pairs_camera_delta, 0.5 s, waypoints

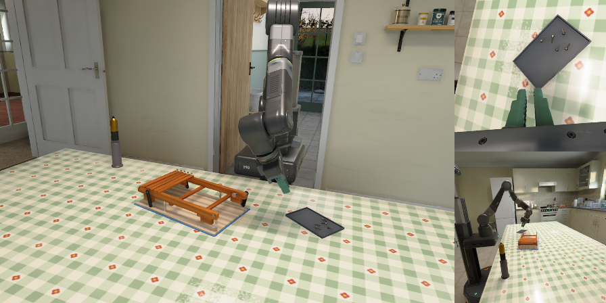R 173 106 973, 44 75 49, -7 57 -82, 10. Base. Camera 504, 3 -95 -31

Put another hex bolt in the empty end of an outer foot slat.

position x=+110 y=+71 z=-38 rotation rx=-13.8 ry=+0.0 rz=-27.7 | base forward=+0 left=+0 turn_left=+0.0
